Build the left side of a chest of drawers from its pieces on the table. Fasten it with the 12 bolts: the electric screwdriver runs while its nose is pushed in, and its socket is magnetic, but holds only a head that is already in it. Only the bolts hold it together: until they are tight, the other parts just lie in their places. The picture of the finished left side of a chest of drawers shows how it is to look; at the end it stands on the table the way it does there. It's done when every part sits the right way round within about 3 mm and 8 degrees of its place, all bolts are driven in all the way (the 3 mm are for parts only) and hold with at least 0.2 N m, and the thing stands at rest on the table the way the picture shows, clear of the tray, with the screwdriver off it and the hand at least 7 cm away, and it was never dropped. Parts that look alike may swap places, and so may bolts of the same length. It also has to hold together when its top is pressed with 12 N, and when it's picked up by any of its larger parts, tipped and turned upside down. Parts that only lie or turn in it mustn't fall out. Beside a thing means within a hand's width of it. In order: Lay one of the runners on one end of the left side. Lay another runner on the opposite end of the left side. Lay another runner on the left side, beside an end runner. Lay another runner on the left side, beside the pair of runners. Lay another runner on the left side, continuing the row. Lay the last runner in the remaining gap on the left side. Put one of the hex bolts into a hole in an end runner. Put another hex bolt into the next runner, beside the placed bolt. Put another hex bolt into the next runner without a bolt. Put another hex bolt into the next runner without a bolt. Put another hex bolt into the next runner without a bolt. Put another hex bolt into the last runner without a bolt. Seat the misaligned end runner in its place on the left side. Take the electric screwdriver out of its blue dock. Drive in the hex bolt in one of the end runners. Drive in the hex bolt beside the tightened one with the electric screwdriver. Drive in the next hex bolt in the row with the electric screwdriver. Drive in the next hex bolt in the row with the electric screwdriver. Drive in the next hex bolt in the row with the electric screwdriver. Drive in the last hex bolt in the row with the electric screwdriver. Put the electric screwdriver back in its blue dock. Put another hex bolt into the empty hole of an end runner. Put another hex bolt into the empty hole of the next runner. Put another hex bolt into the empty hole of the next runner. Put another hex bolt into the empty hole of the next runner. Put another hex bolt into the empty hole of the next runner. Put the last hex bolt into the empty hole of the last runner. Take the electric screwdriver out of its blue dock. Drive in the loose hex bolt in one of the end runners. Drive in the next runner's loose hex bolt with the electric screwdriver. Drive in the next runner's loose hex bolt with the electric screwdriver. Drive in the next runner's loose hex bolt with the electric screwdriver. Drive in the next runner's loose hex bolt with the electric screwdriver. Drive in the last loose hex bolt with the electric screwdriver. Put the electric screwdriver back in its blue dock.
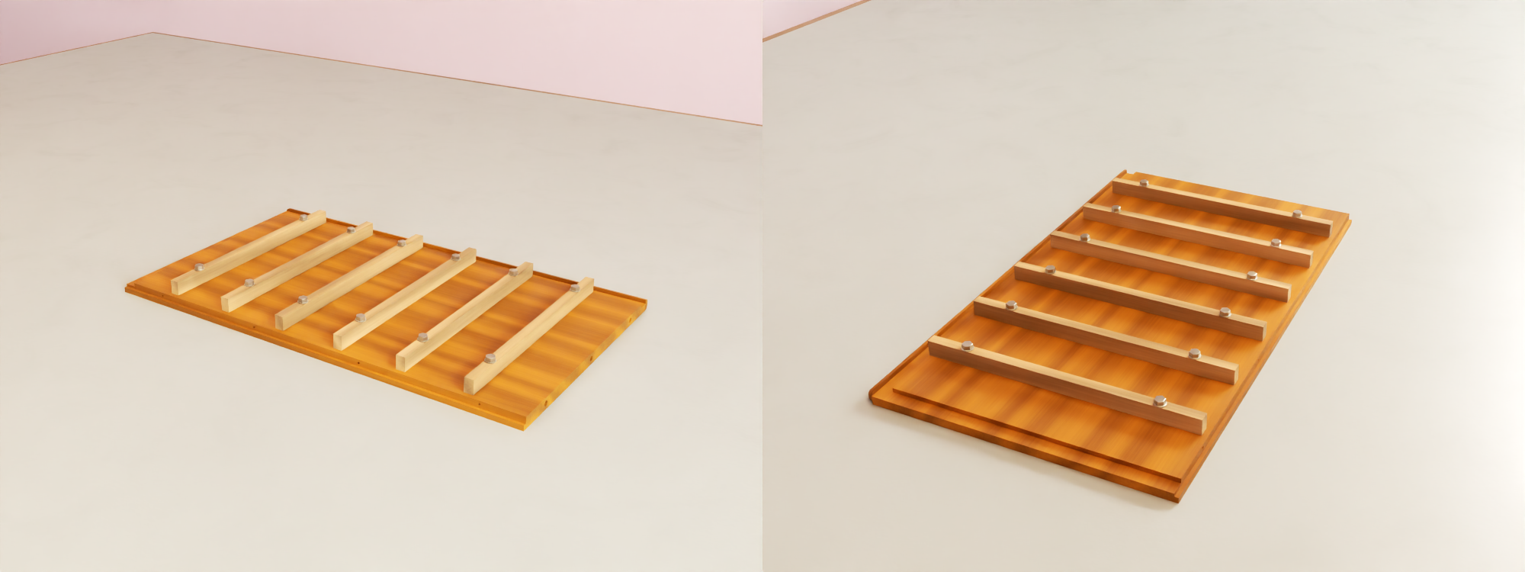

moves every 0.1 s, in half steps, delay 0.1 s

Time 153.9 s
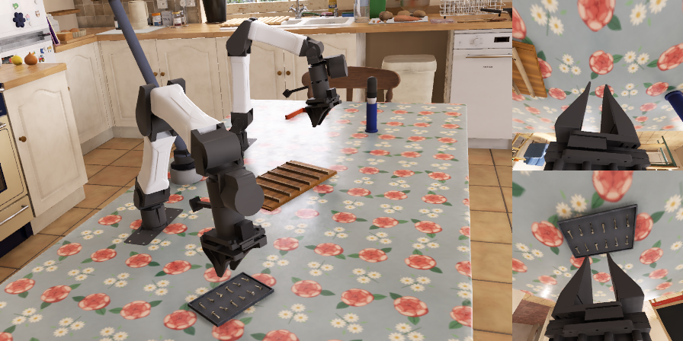C523 R471646465507599492574500568030 L539639672513598489565500576023

R500546522510500509500
R503540514
R506532509
R505524507
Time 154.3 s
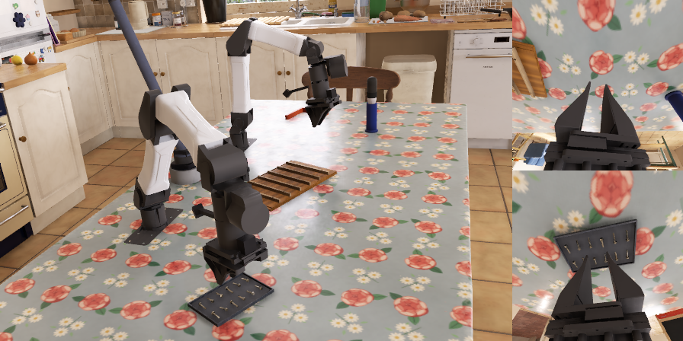C523 R471652468504600496574500568030 L539639672513598489565500576023

R502518506
R500516504
hold
hold
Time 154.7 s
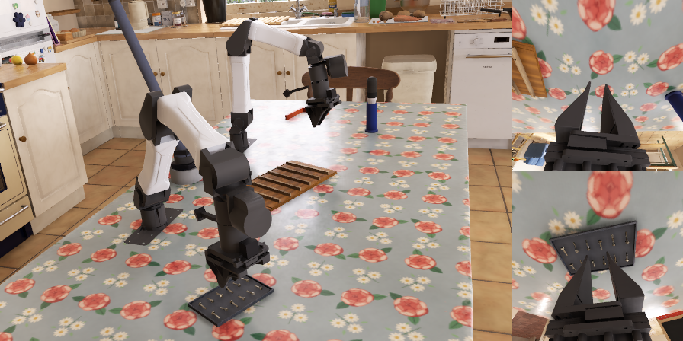C523 R472653468504600496574500568030 L539639672513598489565500576023

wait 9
R500514504501500504495
R501516504
R501518504501498504495
R501520504501496502500
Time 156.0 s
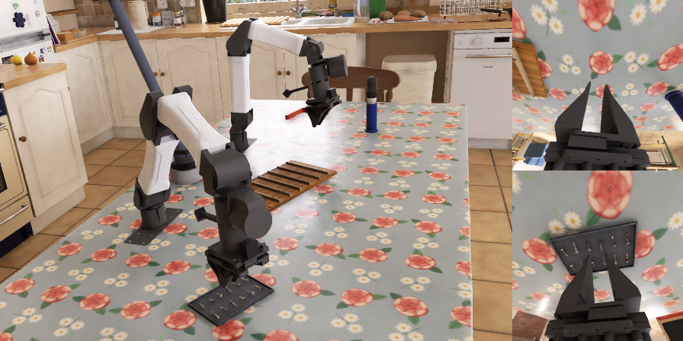C523 R472654468503600496573500568021 L539639672513598489565500576023

R504522505501496502495
R504526505
R507526506501500504495
R504528505
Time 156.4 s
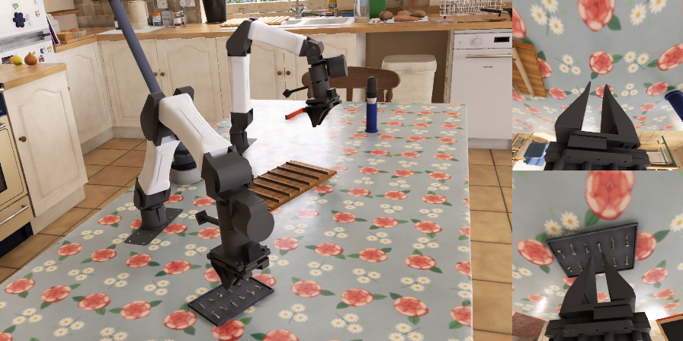C523 R473656468504600496573500569011 L539639672513598489565500576023

R504530505
R502528506
R502526506
hold
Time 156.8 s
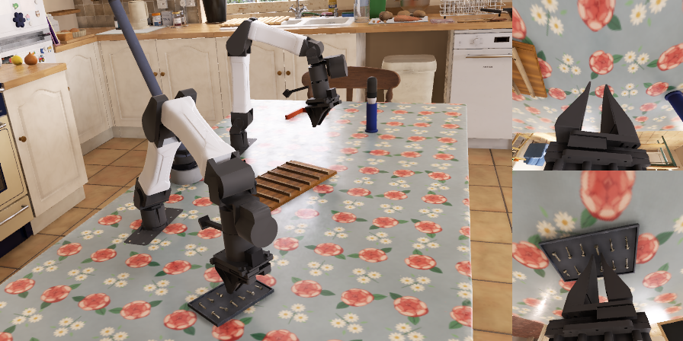C523 R474659468503600496573500569011 L539639672513598489565500576023

R500518504503500501503
hold
hold
R500516506503500503496
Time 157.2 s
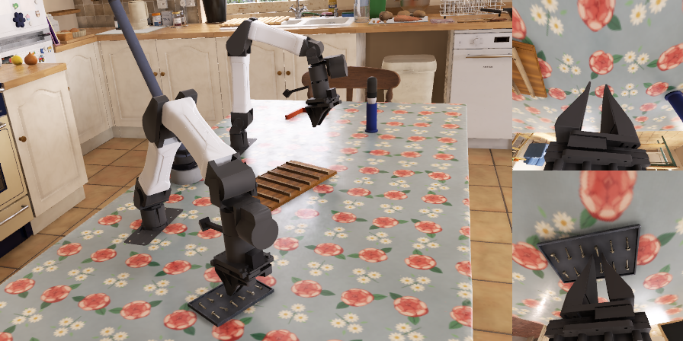C523 R474659468503600496573501569014 L539639672513598489565500576023

hold
hold
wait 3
R500516504503500501497
hold
